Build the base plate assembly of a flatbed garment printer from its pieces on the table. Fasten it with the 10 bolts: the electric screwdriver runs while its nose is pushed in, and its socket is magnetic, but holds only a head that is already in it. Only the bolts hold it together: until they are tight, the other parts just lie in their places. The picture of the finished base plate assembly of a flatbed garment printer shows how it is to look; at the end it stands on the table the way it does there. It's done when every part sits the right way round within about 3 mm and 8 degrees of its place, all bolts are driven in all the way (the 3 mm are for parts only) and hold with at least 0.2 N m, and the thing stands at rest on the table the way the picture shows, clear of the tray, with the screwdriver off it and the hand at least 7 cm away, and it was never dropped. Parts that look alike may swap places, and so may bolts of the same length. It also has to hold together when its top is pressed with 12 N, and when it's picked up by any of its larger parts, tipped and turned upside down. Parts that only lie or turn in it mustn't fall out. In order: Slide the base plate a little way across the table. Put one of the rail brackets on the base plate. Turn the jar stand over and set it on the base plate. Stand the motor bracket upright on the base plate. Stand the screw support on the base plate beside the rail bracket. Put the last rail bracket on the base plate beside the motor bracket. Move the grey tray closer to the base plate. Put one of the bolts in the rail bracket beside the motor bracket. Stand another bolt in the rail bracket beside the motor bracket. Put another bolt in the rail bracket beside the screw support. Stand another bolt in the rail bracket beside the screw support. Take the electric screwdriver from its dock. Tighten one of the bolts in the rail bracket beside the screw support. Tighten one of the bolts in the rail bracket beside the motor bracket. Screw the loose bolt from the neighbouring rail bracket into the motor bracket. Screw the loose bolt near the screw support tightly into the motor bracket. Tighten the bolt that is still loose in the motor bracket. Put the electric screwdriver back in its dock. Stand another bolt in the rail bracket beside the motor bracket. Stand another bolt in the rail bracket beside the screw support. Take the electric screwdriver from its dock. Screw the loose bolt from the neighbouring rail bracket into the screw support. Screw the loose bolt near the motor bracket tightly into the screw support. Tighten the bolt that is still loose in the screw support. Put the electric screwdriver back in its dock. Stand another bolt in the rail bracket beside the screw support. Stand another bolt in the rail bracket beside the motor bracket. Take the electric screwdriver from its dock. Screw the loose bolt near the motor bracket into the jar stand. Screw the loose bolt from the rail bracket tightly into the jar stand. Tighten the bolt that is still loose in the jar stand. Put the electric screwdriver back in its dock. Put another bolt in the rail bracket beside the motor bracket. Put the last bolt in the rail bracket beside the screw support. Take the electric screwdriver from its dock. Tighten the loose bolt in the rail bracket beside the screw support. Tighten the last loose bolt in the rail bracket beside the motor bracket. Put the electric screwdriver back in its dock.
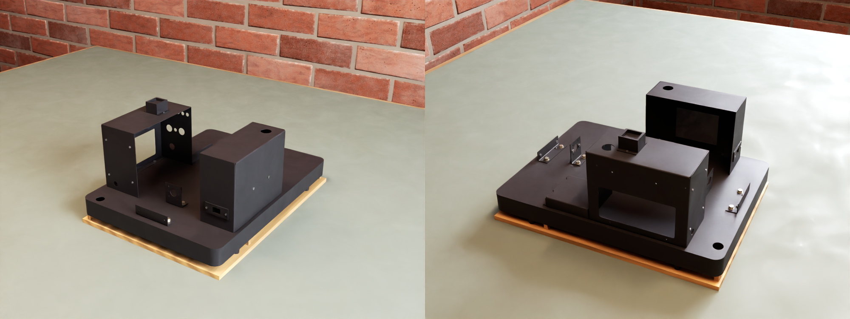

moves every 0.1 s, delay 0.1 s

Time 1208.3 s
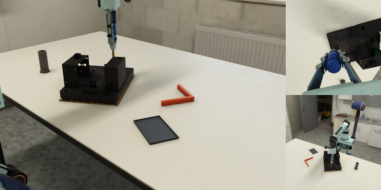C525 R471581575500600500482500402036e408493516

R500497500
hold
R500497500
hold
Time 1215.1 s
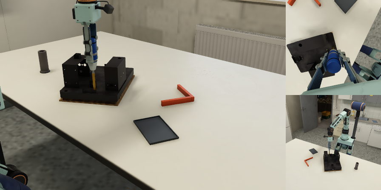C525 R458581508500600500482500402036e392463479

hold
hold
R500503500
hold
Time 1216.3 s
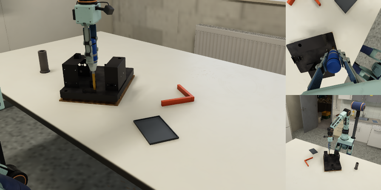C525 R459582508500600500482500402036e392463479

hold
hold
R500503500
R500504500
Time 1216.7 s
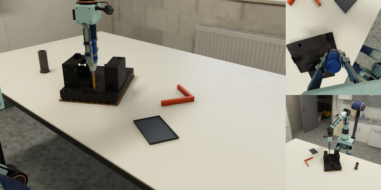C525 R458582508500600500482500402036e392463479

R500505500
hold
hold
hold
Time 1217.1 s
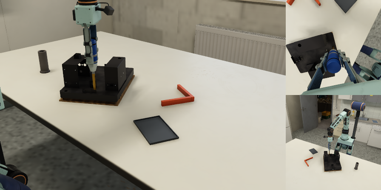C525 R459582508500600500482500402036e392463479

hold
hold
R500504499
hold
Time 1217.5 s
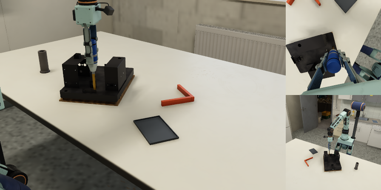C525 R459582508500600500483500402036e392463479

R499503500
hold
R500504500
R500504500
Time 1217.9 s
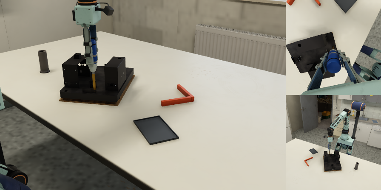C525 R458582508500600500483500401036e392463479

hold
hold
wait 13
R500502500
R499500500
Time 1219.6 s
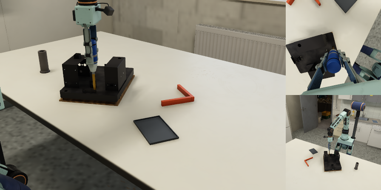C525 R459583508500600500483500402036e392463479

R499497500
R499496500
R500495500
hold
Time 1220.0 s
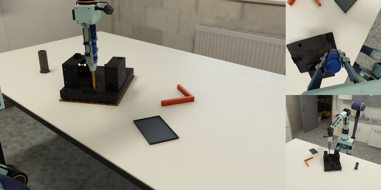C525 R458582508501600500482500402036e391463478

R500497500
hold
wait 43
R500498500
R500495500
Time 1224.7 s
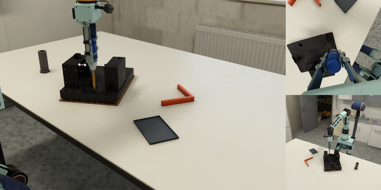C525 R458581508500600500482500402036e391463478

R499490500
R499482500
R498475501
R495469505
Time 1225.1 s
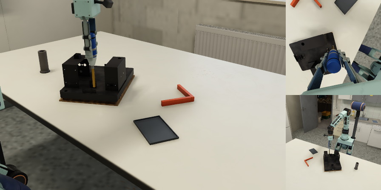C525 R458574509500600500482500402036e389461475

R490465509500498500500
R485464517500496500500
R481468523500495500500
R476473530500494501500
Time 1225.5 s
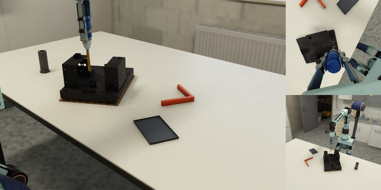C525 R452559516501600500487500401036e383459469

R473478533500493501500
R471484536500493500500
R470489538500492500500
R469494538500492500500
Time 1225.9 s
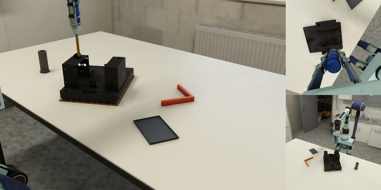C525 R439552531501600500498500400036e381459470

R467498539501492501500
R466501538501492501500
R465502538500492500500
R466503538500492500500
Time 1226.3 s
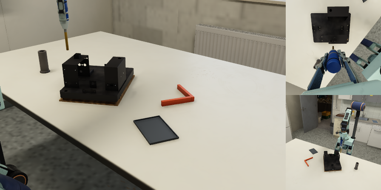C525 R424552548500600499511499401036e379460476

R466505538501492500500
R467506537501492500500
R465506538501491501500
R465505540501491501500
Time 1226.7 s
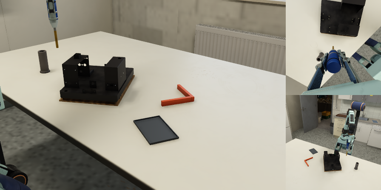C525 R409555565500600500523500403036e378463486

R467505539501492500500
R468506538501492500500
R468507537501492500500e491515528
R470506533500493500500
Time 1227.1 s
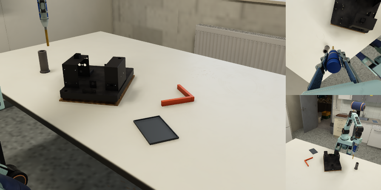C525 R395558582500600500535500406036e375469498

R473505527501494500500
R481503519501496500500
R490501511501498500500
R496500505
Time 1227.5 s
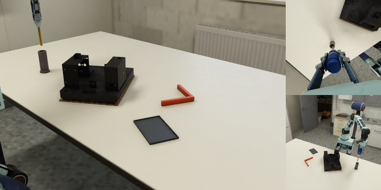C525 R386560591501600500541500409036e372474505

R499499502
hold
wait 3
R500499499
hold
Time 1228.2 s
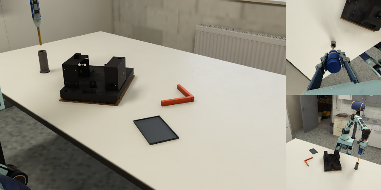C525 R385560591500600501541500409036e372474505

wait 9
R500499500
R501503500
R501508500
R501515500
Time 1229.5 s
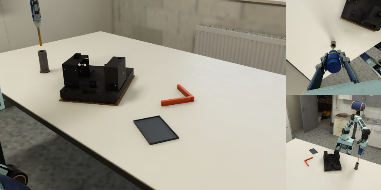C525 R386562591500600500541500409036e372474506

R501519500
R501517500
R501511500
R501505500
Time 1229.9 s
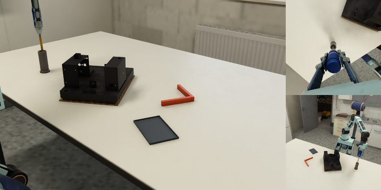C525 R386569591500600500541500409036e373475508

hold
hold
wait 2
R500500499
R500504500
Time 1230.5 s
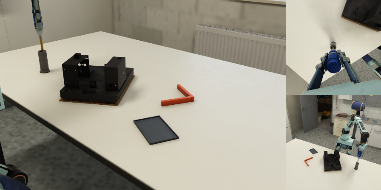C525 R386570591500600501541500409036e373475508

R499508500
R499514500
R499520500
R500525500
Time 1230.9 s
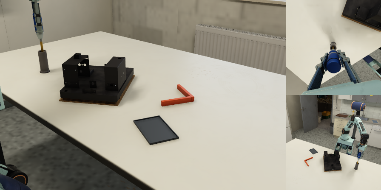C525 R386576592500600500541500409036e373477509

R500527500
R500526499
R501521500
R501515500
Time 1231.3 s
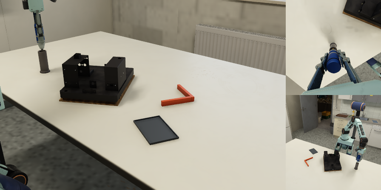C525 R386588592501600500541500409036e373480513

R500509500
R500505500
R500503500500500500500
hold
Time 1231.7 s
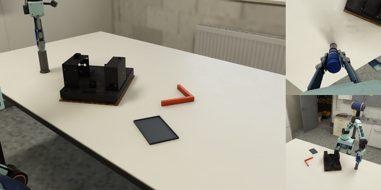C525 R386591592500600500541500409036e373481514

hold
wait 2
R501501500500500500522
hold
hold
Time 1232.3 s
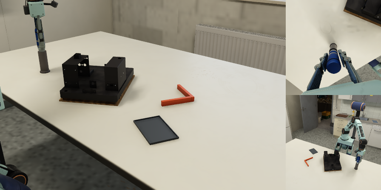C525 R386591592500600500541501409057e373481514

hold
hold
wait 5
R500499500
R500495500
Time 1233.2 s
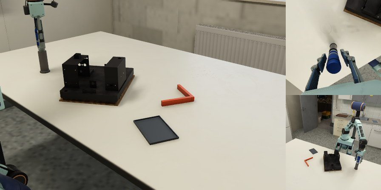C525 R386591592500600500541500409059e373481514

R500489500
R500482500
R500475501
R500467500
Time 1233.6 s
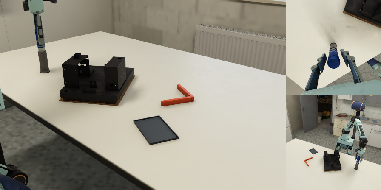C525 R386583592500600501541501409059e373479512

R500463500
R499465500
R499472499
R500481499
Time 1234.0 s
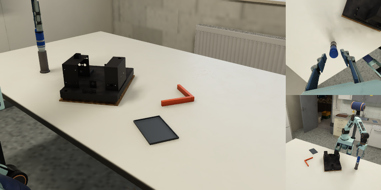C525 R386567591500600501541501409059e373475507

R500488500
R500495500
hold
hold
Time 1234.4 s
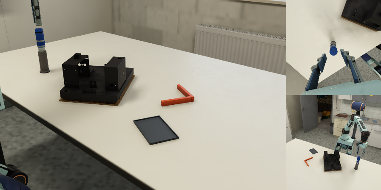C525 R386565591500600500541500409059e373475507

hold
hold
hold
hold
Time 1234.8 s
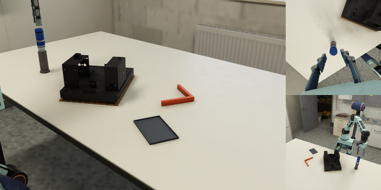C525 R386565591500600500541500409059e373475507

hold
hold
hold
hold
